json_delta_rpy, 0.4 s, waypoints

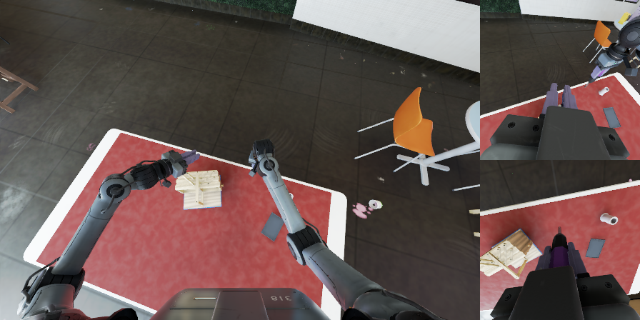R 487 -92 342, -1 0 -100, -28 -96 0, 31. L 481 190 504, 60 -60 -53, -71 -71 0, 13. Base. Head 0 69. Camera 216 0 1125, 36 0 -93, 0 -100 0

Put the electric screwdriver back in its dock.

{"right": {"position": {"x": -0.3, "y": -0.3, "z": 0.8}, "rotation": {"roll": -0.1, "pitch": 0.0, "yaw": 0.0}, "grip": 0.23}, "left": {"position": {"x": -0.5, "y": -0.4, "z": -0.2}}, "base": {"forward": -18.6, "left": -50.9, "turn_left": -9.8}, "head": {"pan": 0.1, "tilt": 0.0}}
